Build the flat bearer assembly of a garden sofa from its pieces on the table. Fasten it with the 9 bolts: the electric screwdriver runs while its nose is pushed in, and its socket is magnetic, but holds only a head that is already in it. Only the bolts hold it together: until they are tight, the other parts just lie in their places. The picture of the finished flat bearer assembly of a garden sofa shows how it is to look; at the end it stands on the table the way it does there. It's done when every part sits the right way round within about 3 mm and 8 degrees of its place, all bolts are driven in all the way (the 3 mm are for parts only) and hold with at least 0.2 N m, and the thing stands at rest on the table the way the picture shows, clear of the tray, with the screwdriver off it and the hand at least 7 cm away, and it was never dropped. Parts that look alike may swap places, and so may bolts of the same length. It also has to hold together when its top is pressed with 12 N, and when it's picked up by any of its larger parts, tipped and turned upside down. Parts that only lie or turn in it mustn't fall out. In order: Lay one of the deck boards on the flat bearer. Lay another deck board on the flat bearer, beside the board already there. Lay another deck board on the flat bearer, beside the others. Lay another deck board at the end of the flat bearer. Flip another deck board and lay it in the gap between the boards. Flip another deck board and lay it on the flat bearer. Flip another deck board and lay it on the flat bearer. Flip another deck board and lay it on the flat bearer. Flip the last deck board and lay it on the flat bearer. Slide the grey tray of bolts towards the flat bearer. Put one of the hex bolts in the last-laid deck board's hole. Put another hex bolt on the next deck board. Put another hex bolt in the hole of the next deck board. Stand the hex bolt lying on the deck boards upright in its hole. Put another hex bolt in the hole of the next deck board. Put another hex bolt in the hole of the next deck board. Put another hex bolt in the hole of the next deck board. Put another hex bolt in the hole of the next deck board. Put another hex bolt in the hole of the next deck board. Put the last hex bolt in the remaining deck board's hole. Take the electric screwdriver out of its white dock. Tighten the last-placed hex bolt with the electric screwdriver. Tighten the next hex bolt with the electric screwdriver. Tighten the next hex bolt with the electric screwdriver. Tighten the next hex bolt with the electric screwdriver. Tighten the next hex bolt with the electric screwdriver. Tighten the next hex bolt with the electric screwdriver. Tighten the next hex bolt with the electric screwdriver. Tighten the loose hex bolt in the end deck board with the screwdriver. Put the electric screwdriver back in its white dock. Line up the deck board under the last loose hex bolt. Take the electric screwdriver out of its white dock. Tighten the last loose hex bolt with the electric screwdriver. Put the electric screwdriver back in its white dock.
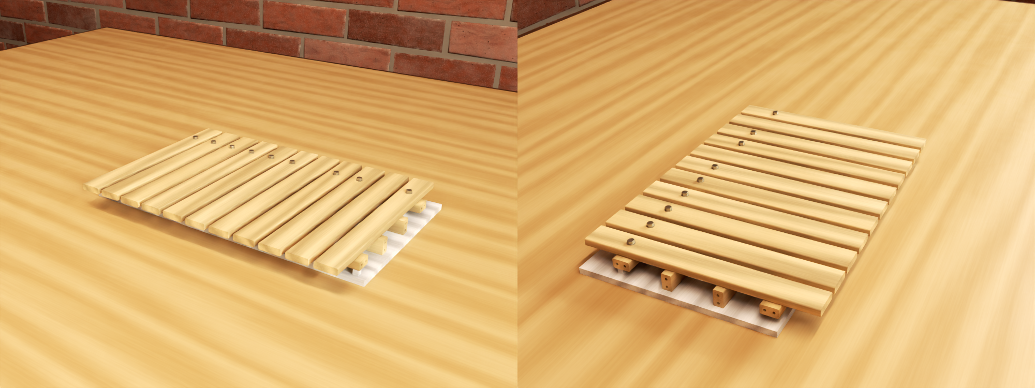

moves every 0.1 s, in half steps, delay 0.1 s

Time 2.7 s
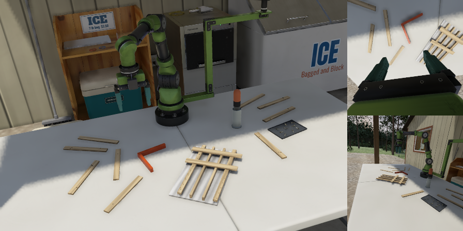C529 R451643528500600500596500527094e473587602

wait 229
R500502498500504500460
R498506496500514500460
R497510492500526500460
R493516487500540500460
R492524481500556500460
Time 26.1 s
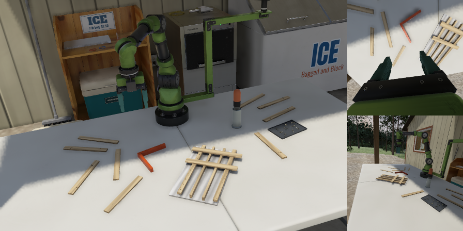C529 R450645526500600500599500512069e473587601

R490530477500566500474
R490530475500572500500
R490530475500574500500
R490532475500574500500
R490532477500574500500
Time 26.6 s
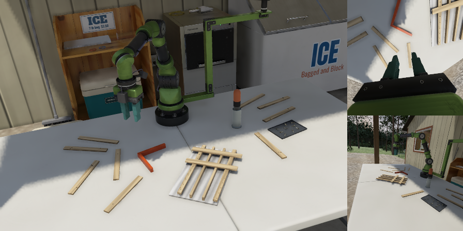C529 R448653520500600501586500450036e472590594

R492532477498574500500
R490530475498574502500
R488532475500574500500
R490534475500574500500
R490536475500574500500
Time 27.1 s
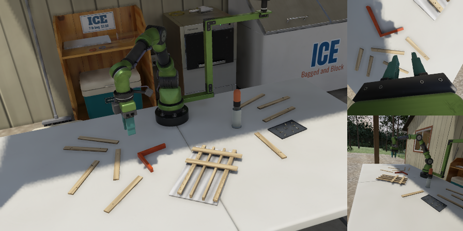C529 R445663512500600501526501403036e473595584

R488536475500574500500
R488538475500574500500
R490538475498574500500
R488540477498574502500
R486540477500574502500
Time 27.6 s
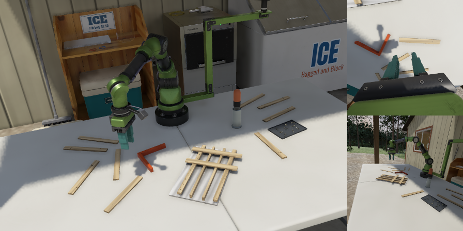C529 R442674506500600500457500410036e474602575

R488542475500574500500
R488542475500574500500
R490542475500574500500
R492544475498574500500
R490544475498574500500
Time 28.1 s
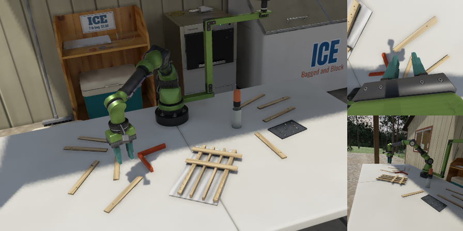C529 R439685499500600500409500459036e475612565

R490544475500574500500
R490546475500574502500
R490546477500574502500
R490542479500568500500
R490538481498560500500
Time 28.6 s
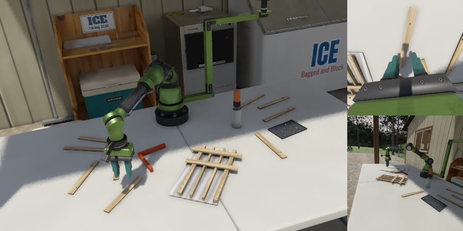C529 R437697493500600501402499521036e475622559

R491532485498548500500
R497522490500534500500
R499512494500518500500
R498504496500506500500
hold
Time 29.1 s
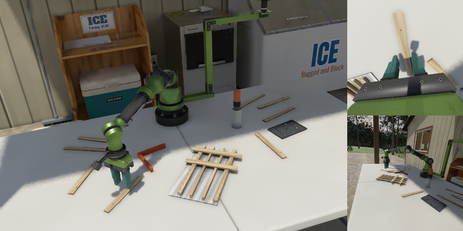C529 R435703489500600500415500552036e474630555

hold
hold
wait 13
R502506500
R502514502
R500526502
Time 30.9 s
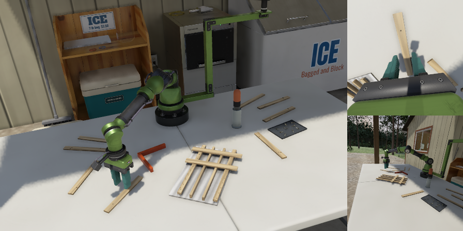C529 R435704489500600500415500552036e474630555

R498536502
R498538504
R500532502
R500524502
R498518502
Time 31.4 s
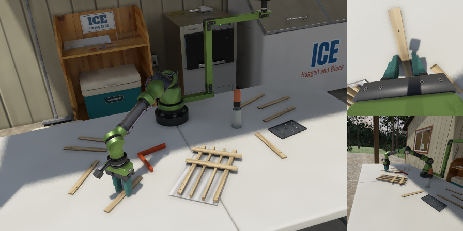C529 R435713490500600501414500552036e474634553

R498510500
R500506500
hold
R502506500
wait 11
R500502498
R500496498500500500497
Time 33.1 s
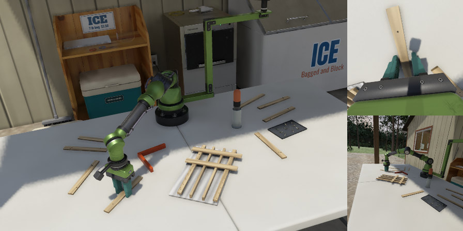C529 R435714490500600500414500552035e474634553

R500494498
hold
R500498500
R500498500500500500497
hold
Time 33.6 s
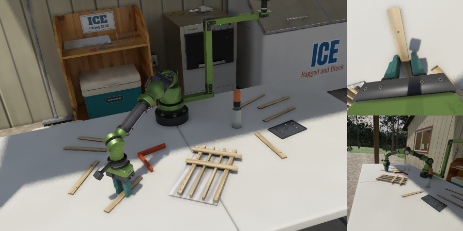C529 R435714490500600500414500552029e474634553

R500500500500500500497
hold
R500500500500500500497
hold
R500500500500500500497
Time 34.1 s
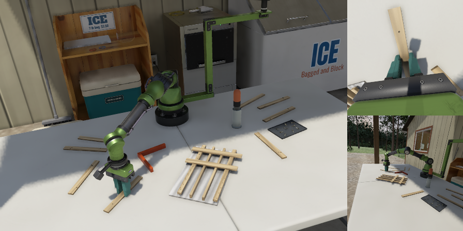C529 R435713490500600500414500552023e474634553

hold
R500500500500500500497
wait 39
R500496500
R500488498
R500476500
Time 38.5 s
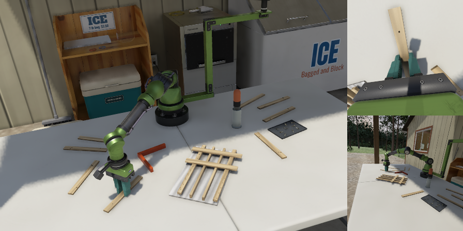C529 R435713490500600500414500552022e474634553

R500466502
R504460500500494500500
R508456501500486500500
R518462504500474500500
R527470507500458500500
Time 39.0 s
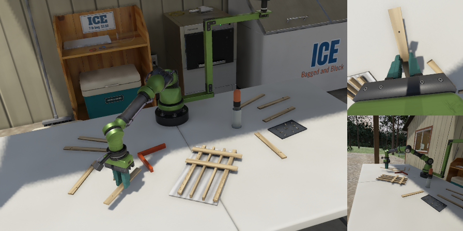C529 R436703490500600500411500545022e475629555

R533480509500444500500
R537486510502434500500
R541490508502428500500
R541490508500426500500e508466521
R543490510500426500500
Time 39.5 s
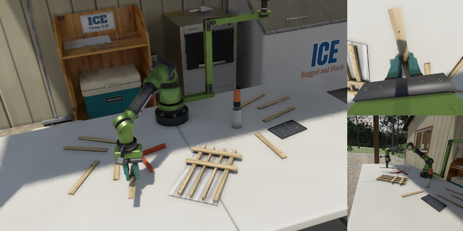C529 R447698493500600500402500481022e479619560

R543490512500426500500
R543492512500426500500
R543494510500426500500
R543494510502426498500
R543494510502426498500
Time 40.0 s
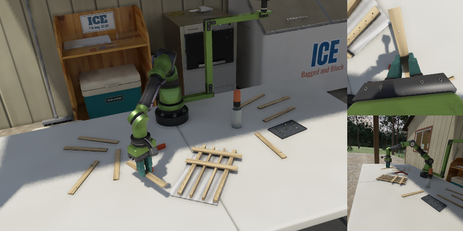C529 R458696496499600500433500426022e481613565

R543494512500426500500
R543496512500426500500
R543496510500426500500
R543496510500426500500
R543496510500426498500
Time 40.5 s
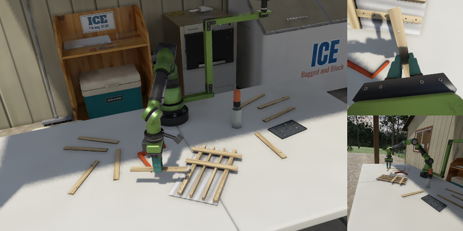C529 R471694499499600500505500400022e483607570

R543498510500426498500
R543500510500426500500
R543502510500426500500
R541502510500426500500
R541500512500426500500
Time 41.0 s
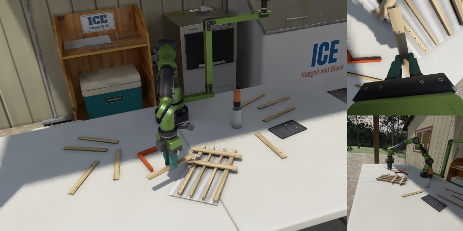C529 R483695502500600500569500428022e483604573

R543502512502426500500
R543506510500426500500
R543508510500426500500
R545506511500426500500
R545506511500426500500
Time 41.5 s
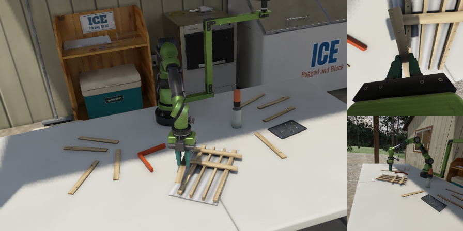C529 R495696505499600500600501490022e484603574

R543506510500426500500
R543508510500426500500
R543510510500426500500
R541510510500426500500e495506493
R543510512502428498500
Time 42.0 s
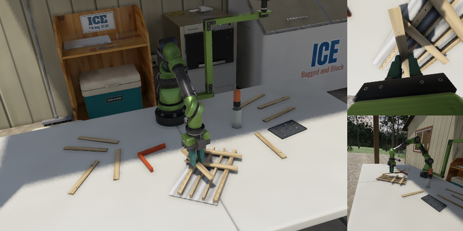C529 R505698508499600500586501552022e485603573

R541512510502432498500
R537514508500436500500
R529514507498448500500
R520518506500462500500
R512518503500478500500
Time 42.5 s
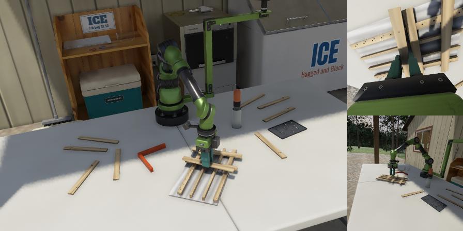C529 R515702510500600500540500591022e485606570

R506514501
R502508502
R500504502500500500500
R500500500
hold
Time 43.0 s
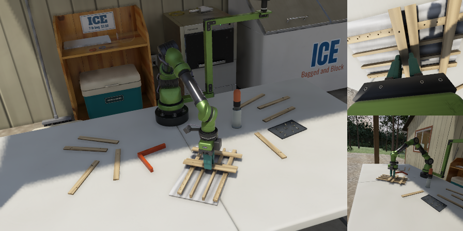C529 R516704511500600500537500593022e485607570

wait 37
R500502500
R500504502
R498508504
R498512504
R500512502
R500508502
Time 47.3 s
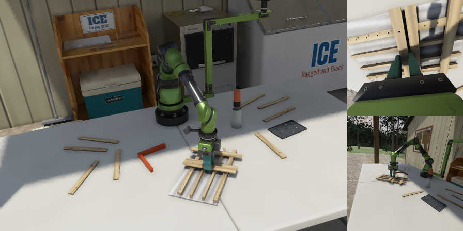C529 R516706511500600500537500593022e485608569

R500504500
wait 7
R500500500500500500513
hold
hold
hold
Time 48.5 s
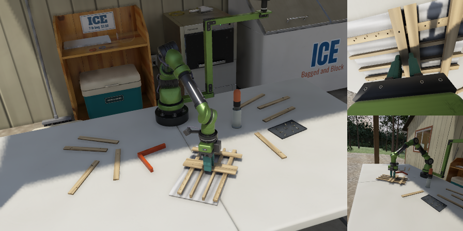C529 R516707511500600500537500593022e485608569

hold
hold
R500494500
R500482502
R502474502
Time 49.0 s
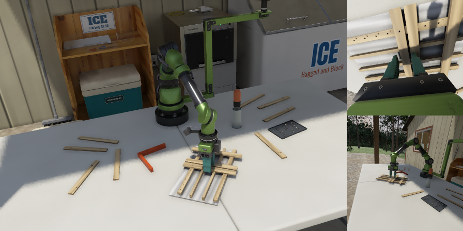C529 R516707511500600500537500593035e485608569

R502474502
R500480500
hold
hold
hold
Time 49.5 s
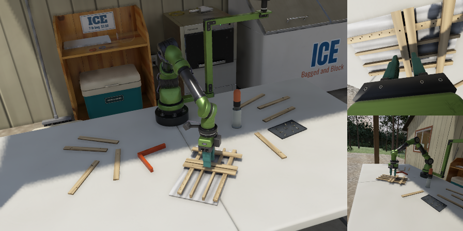C529 R516701512500600500537500593035e485605572

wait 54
R496498502
R485496505500504500500
R471494507500510500500
R450492513500516500500
R432488517500522500500
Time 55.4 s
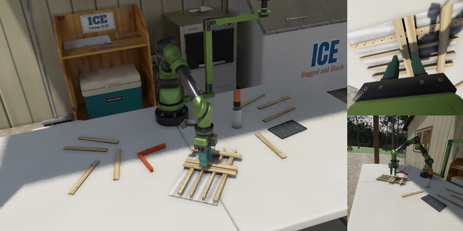C529 R511700513500600500542500591035e483604573

R415486522500528500500
R407486525500532500500
R407488525500532500500
R407490525502530500500
R405492527502530500500
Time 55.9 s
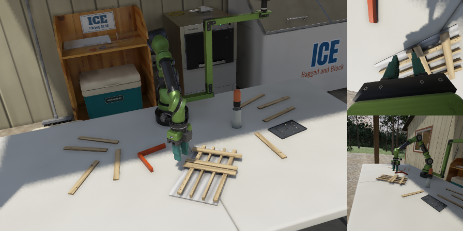C529 R485697520500600500567500574035e473596583

R405494529500532500500
R405498527500532500500
R405502525500532500500
R403506526502532502500
R401510526502532502500
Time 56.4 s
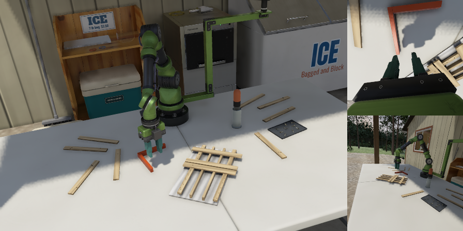C529 R458697527500600500586500550035e467593589

R403514524500530500500
R405516523500530500500
R405516523500530500500
R409516523500530500500
R419514522500526502500
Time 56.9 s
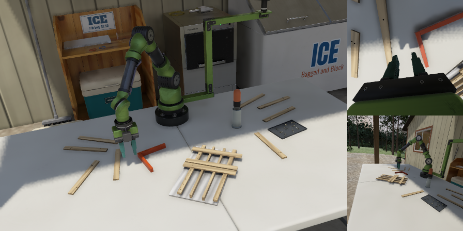C529 R432701534500600500597500523035e458596589

R436512518500522502500
R457508512500516500500
R475506506500508500500
R490502503
hold
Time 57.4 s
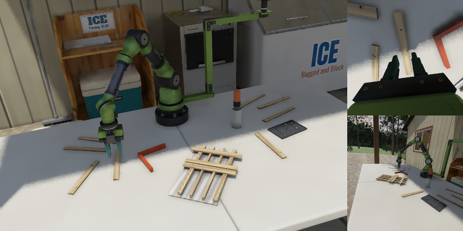C529 R422703537500600500599500511035e454598589

R500500500
hold
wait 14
R500504500
R500512500500502500500
R500522498
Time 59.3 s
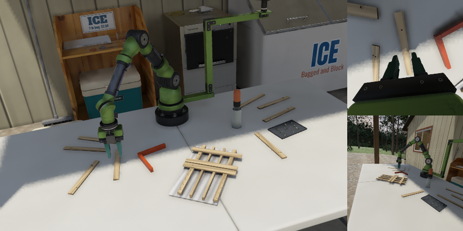C529 R422704536500600500599500511035e453598588

R500532498500502500500e485514488
R500538498500504500500
R502534500
R502526500
R500518502
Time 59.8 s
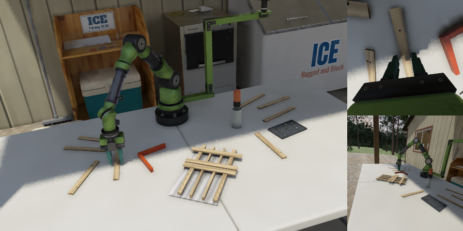C529 R422713536500600500600500509035e450602585

R500512500
R500508500
hold
R500504500
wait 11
R500500500
R502496500
R502494500500500500497
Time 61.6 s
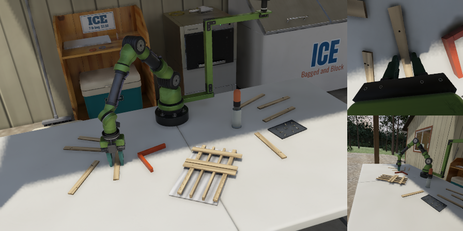C529 R422714536500600500600500509035e450602584

hold
R500498500
hold
R500498500500500500497
hold
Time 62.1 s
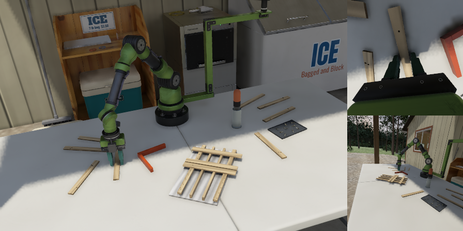C529 R422713536500600500600500509029e450602584

R500500500500500500497
hold
R500500500500500500497
hold
R500500500500500500497
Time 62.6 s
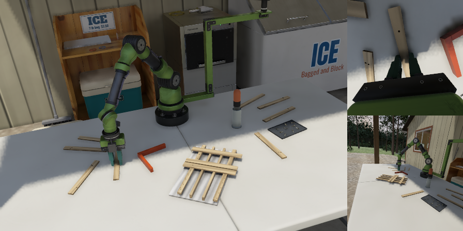C529 R422713536500600500600500509023e450602584

hold
R500500500500500500497
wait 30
R498496500
R498488500
R504480498500498500500
R513472495500496500500
R529468489500490500500
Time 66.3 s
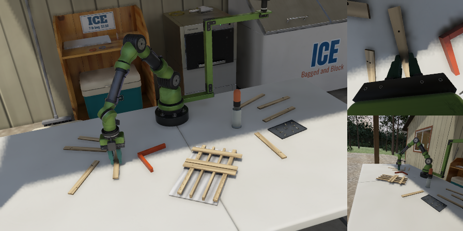C529 R422711536500600500600500509022e451601585

R548466485500484500500
R566470479500478500500
R579474474500472500500
R587478471500470500500
R590480467502468500500
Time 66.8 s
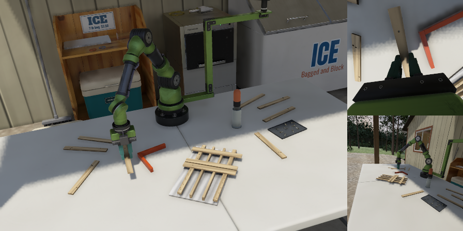C529 R437702531500600500596500526022e459596588

R592482465500468500500
R592488467500468500500
R592490469500468500500
R592492469500468500500
R594494469500470498500
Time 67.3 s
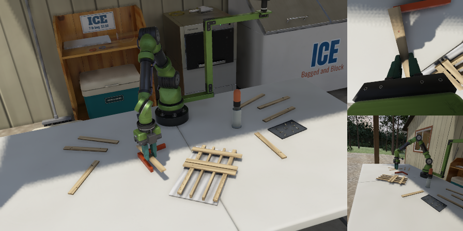C529 R462698522499600500584501554022e467595585

R594496467500468498500
R592500467500468500500
R592504467500468500500
R592508469500468500500
R592508469498468500500
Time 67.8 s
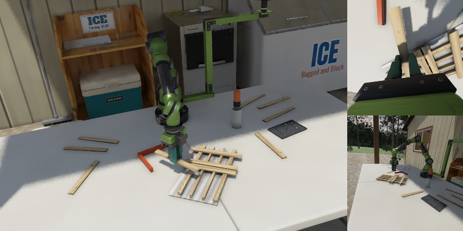C529 R490698513499600501561500579022e476601576

R585510470498470498500
R579514474500474498500
R562516478500478500500
R546518484500484500500
R527516489498490500500
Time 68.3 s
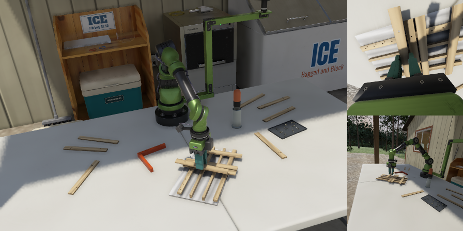C529 R511702506499600500540500592022e484609568

R513514493
R504510498
hold
hold
hold
